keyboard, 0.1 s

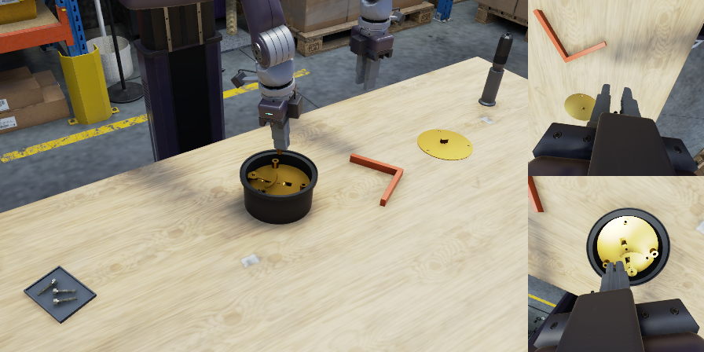R 38 603 883, 9 99 9, -35 11 -93, 2. L 241 566 1085, -1 100 -1, -49 0 87, 20. Base. Camera 1517, 0 62 79, 100 0 0

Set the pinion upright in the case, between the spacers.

R> d1 f5 s3 k1 q2 j1 x2
